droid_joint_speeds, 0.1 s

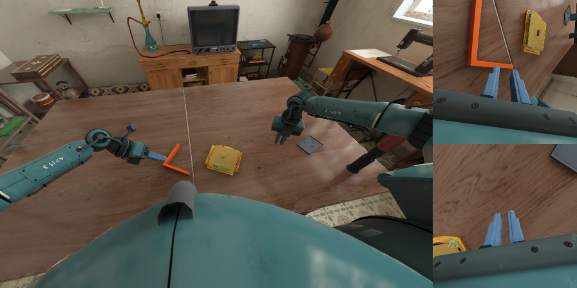R joints 72 62 -91 88 -99 73 57, 467 -380 75, 0 -1 -100, -49 -87 1, 13. L joints 51 50 -70 92 -73 56 -8, 460 137 94, 0 -71 -71, -50 -61 61, 20. Torso joints 414. Base. Camera 104 -16 577, 62 -12 -77, -20 -98 0

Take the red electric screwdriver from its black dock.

[0.00, -0.01, 0.00, 0.00, 0.00, 0.01, 0.01, 0.89, 0.00, 0.00, 0.00, -0.01, 0.01, 0.00, -0.01, 0.82, 0.000, 0.000, -0.166, 0.01]
